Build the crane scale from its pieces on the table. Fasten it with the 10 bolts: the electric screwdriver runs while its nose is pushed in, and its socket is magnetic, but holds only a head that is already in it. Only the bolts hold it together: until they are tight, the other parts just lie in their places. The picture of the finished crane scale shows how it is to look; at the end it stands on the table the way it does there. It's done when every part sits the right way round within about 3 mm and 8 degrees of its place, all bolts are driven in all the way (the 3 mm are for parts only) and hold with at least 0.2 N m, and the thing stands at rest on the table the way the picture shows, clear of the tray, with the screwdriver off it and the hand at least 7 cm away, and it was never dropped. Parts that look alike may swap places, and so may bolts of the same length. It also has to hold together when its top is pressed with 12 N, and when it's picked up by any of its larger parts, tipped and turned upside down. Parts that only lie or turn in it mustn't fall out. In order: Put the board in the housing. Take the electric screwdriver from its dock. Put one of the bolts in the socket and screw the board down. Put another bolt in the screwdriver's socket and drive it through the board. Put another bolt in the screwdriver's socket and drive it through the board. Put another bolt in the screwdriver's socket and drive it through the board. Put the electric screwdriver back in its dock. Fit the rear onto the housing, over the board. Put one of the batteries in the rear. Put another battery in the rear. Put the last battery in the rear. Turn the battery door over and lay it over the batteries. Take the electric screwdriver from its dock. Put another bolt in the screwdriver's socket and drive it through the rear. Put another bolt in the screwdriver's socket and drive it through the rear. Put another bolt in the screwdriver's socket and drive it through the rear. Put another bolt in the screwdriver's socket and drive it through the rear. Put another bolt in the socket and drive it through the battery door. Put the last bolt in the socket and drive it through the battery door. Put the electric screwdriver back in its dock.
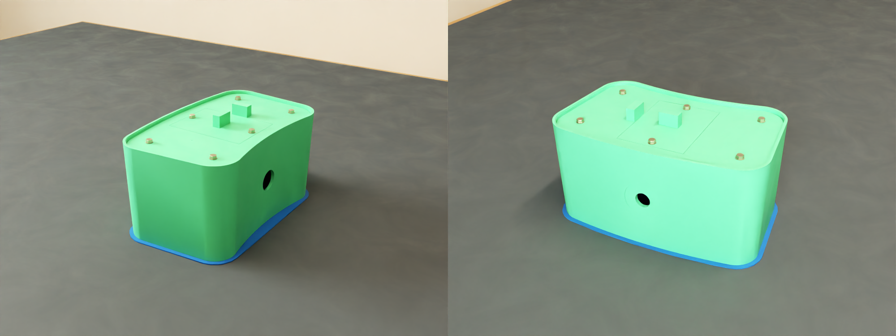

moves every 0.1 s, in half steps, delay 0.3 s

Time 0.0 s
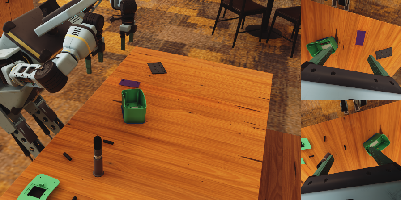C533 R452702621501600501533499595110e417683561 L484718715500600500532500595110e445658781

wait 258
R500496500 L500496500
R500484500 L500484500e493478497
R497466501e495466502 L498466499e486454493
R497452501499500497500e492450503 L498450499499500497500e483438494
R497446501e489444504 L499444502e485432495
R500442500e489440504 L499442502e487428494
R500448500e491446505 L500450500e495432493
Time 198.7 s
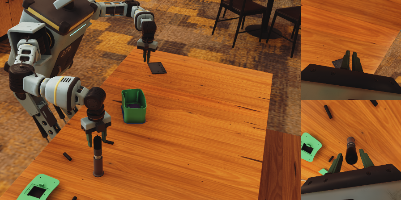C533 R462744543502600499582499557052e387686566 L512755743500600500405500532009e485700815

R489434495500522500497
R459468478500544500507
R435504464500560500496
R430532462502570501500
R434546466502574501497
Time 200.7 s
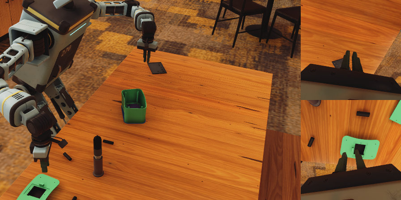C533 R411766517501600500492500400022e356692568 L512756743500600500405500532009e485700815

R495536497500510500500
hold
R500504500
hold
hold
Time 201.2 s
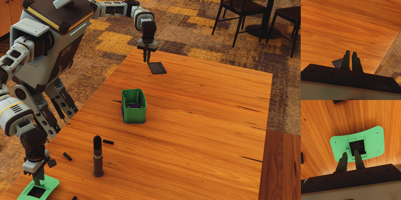C533 R407778514500600500469500405022e358694567 L512756743500600500405500532009e485700815

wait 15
R502502501
R502510505
R502520510500502500500
R503524512
R502524510
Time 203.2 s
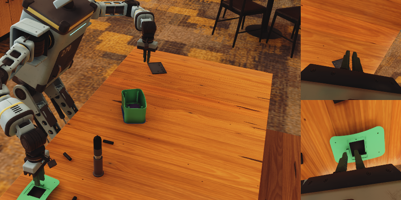C533 R407779515501600499469500405022e358694567 L512756743500600500405500532009e485700815

R502520505
R500516500
R500508500
hold
hold
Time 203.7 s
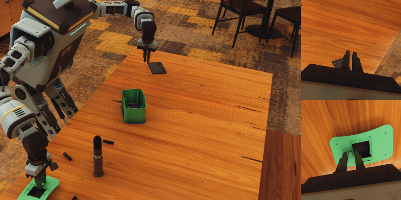C533 R408784517501600499468500405022e360695567 L512756743500600500405500532009e485700815

R500500500500500500478
R500500500
hold
hold
hold
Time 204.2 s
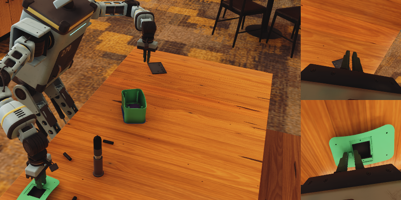C533 R408785517501600499468500405007e360695567 L512756743500600500405500532009e485700815

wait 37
R500490500
R500470500
R501450512500492500500
R504436533499476502500
R510436558500464500500
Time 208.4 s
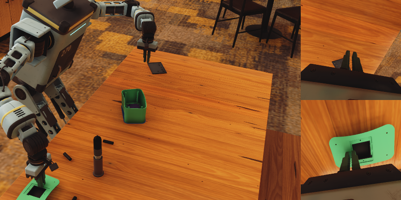C533 R408782517501600499468500405007e358695567 L512756743500600500405500532009e485700815

R513450579500456500500
R517466593502450501500
R519476598502446501500
R520482601502442501500e475500510
R519484603502440501500
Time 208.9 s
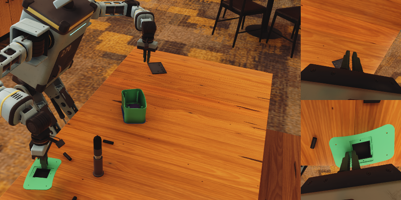C533 R411768534501600499502499400007e346691571 L512756743500600500405500532009e485700815

R520486605502436501500
R521488603502434501500
R527490602502432501500
R530486599502430501500
R533486598502430501500
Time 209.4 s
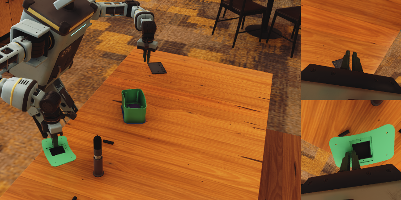C533 R416763561500600499557499418007e342690572 L512755743500600500405500532009e485701815

R539486594502430501500
R544486592502428501500
R550486591502428501500e577508479
R556486587503428499500
R559488584501426498500e601506484
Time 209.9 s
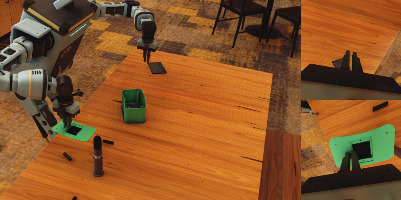C533 R426760588500600499596500471007e353692568 L512756743500600500405500532009e485701815

R562490583500426500500
R572480581500424500500
R574482576502428501500
R575490570502432501500
R580488565503432499500
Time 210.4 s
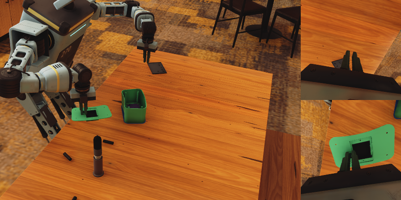C533 R443756611500600499592500540007e381693565 L512755743500600500405500532009e485701815

R583488562503432499500
R585486559501436498500
R587486555501438498500e594490545
R586486552500440500500
R586488552500444500500
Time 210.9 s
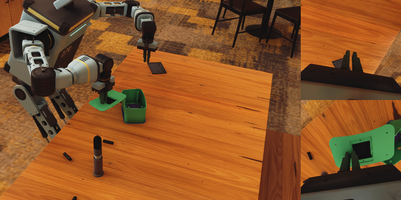C533 R465753629499600500550500587007e412694573 L512756743500600500405500532009e485701815

R583492553503450499500
R584490552503454499500
R579498549501460498500
R570512543501468498500
R550532531501478498500
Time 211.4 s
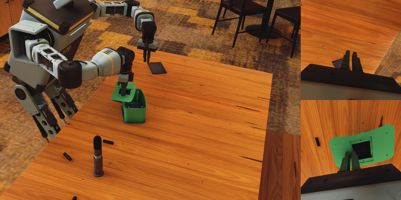C533 R488750643498600501501499600007e434692588 L512756743500600500405500532009e485700815

R524552514
R505560503
R498554499500500500500
R498536499
hold
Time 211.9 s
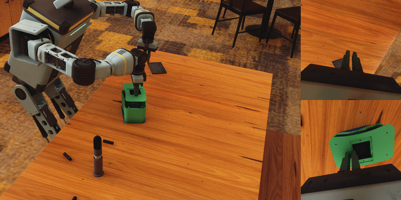C533 R499759650499600500484499599007e443698598 L512756743500600500405500532009e485700815

R498502499
R498500499
hold
hold
hold
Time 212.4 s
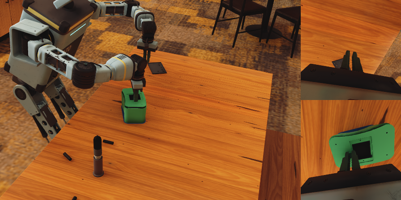C533 R498764650499600500484500599007e442700598 L512756743500600500405500532009e485700815

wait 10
R504502497
R505504494500502500500
R504506495
R502506496
R500504500
R500504500501500498508
R500504500
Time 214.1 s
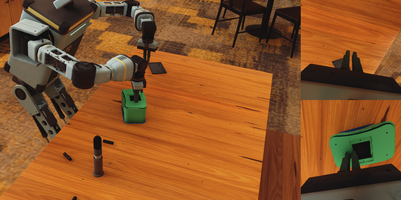C533 R499765649499600500485500599007e442701599 L512756743500600500405500532009e485700815

R500506500
hold
R500508500
R500510500
hold
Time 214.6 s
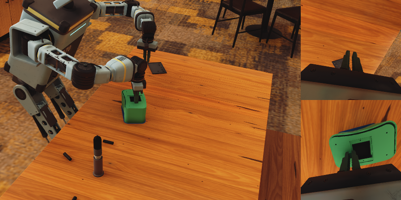C533 R499766649499600500485499599007e442701598 L512755743500600500405500532009e485700815

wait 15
R500512500
R499512502
hold
hold
hold
R501512503
R502512501
R500512500
hold
hold
hold
hold
hold
hold
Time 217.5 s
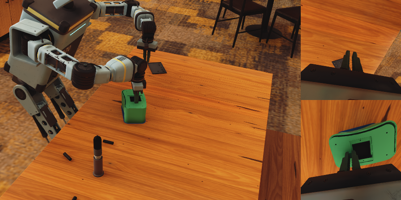C533 R499766649500600500485499599007e442701598 L512755743500600500405500532009e485700815

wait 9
R499512502
R497512501499498502500
hold
R499512502
R501512503502500501500
R500512500
hold
hold
R498512499
hold
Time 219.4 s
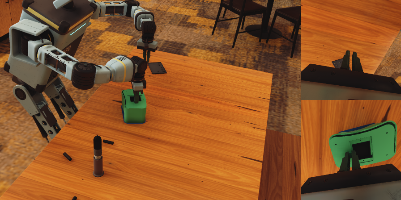C533 R499766650499600501484499599007e442701599 L512755743500600500405500532009e485700815

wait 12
R496512503
R496512503499498502500
hold
hold
R499512502500500500500
R500512500
hold
R499512497
hold
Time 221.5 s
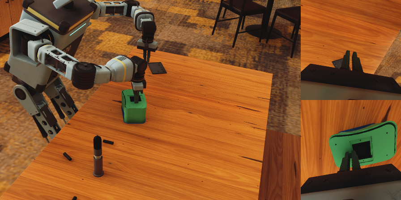C533 R499766650500600500484500599007e442701599 L512755743500600500405500532009e485700815

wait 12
R500512500
R499512502
R496512503
R495512502501498503500
R497512501
R501512503501500503500
R500512500
R499510497500500500500
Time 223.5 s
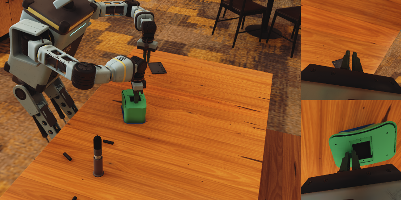C533 R499766650499600500484500599007e442701599 L512756743500600500405500532009e485700815

hold
hold
hold
hold
hold
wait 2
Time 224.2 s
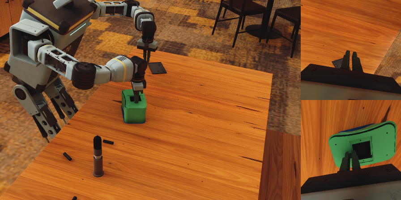C533 R499766650500600500484500599007e442701599 L512756743500600500405500532009e485700815

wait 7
R498510499
R497510501
hold
R495510502
R497510501
R502512501
R501512498
R500512496
hold
hold
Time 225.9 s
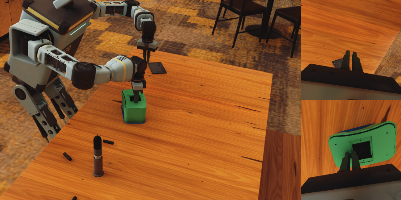C533 R499766650500600500484500599007e442701599 L512755743500600500405500532009e485700815

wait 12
R498512499
R499512502
R497510501
hold
R500510500
R503512499
R502512496
R500512496e498498499
R498512495
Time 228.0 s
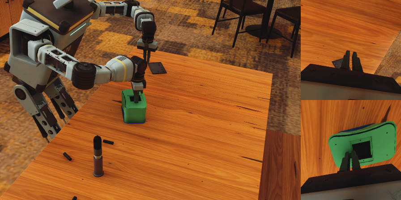C533 R499766650500600500484500599007e443701599 L512755743500600500405500532009e485700815

hold
hold
hold
hold
hold
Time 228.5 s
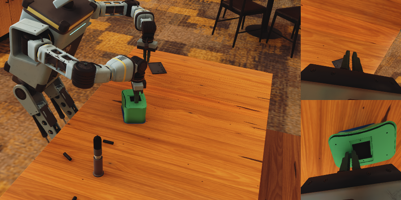C533 R499766650500600501483499599007e442700599 L512756743500600500405500532009e485700815

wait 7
R499512497
R498512499
R496512500
R493510501
R496510500
R502510501
R503510499
R502510496
R500510496
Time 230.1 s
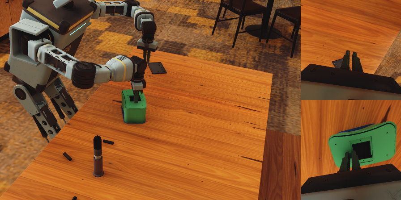C533 R499766650500600500484500599007e442700599 L512755743500600500405500532009e485700815

hold
R500510496
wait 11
R500510500
R499510502
R496510503
hold
R501510503
R504510500501502503500
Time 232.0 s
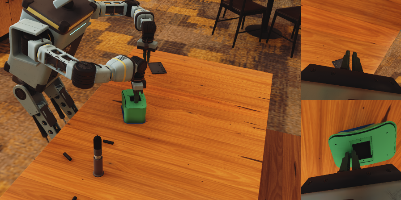C533 R499766650500600500484500599007e443700599 L512756743500600500405500532009e485700815

R500510496
R497510492
R496510494499500502500
R496508494
hold
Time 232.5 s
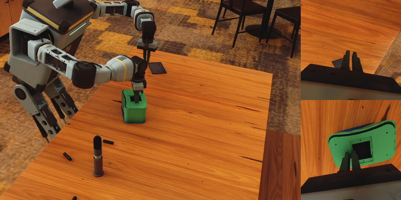C533 R500766650500600501484499599007e443701599 L512756743500600500405500532009e485700815

hold
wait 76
R499508493499500502490
R500504496
R502498496
R501496498497500501500
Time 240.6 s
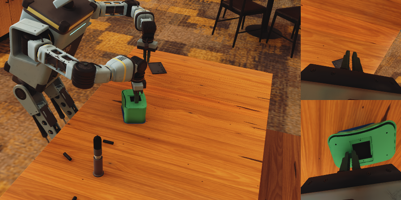C533 R500766650500600501484499599007e442701599 L512756743500600500405500532009e485700815

R499494497
R496494500
R495498502
R496500500
R496502500
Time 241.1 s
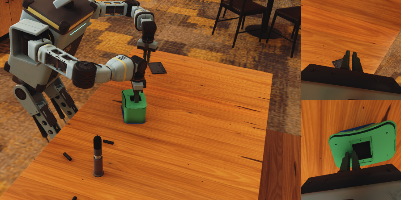C533 R499765650500600499484500599007e443700599 L512755743500600500405500532009e485700815

R497504501
R500506500500500500508
R502506501
R502508501
R500508500
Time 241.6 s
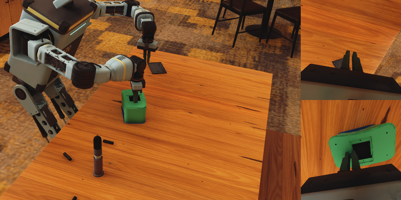C533 R498766650500600499484501599007e442700599 L512755743500600500405500532009e485700815

R500508500
hold
R500510500
hold
hold
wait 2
